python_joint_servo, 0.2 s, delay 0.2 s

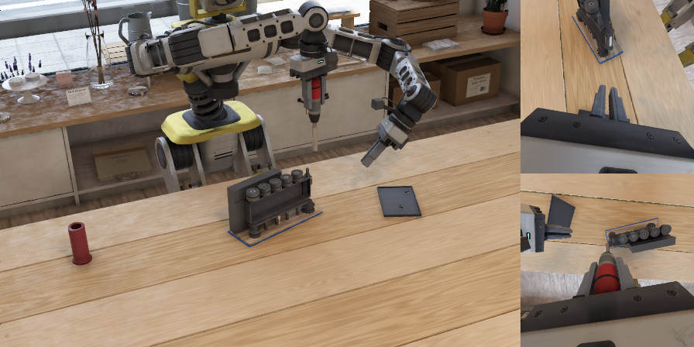R joints 110 -1 -87 71 -72 98 62, 428 71 1068, 1 1 -100, 20 -98 -1, 31. L joints 66 53 -70 82 -64 82 -98, 459 210 883, -18 -63 -76, -88 45 -17, 8. Torso joints 370. Base. Camera 1830 -756 1752, -79 38 -47, 45 89 -4
right.servo_j([1.921, -0.014, -1.519, 1.238, -1.255, 1.712, 1.079])
right.gripper.move(0.031)
left.servo_j([1.157, 0.931, -1.215, 1.436, -1.117, 1.436, -1.702])
left.gripper.move(0.008)
torso.move(0.370)
base.move(0.000, 0.000, 0.000)

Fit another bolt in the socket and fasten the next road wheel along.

right.servo_j([1.901, 0.272, -1.525, 1.448, -1.267, 1.739, 1.003])
right.gripper.move(0.021)
left.servo_j([1.270, 0.763, -1.336, 1.234, -1.521, 1.484, -2.114])
left.gripper.move(0.009)
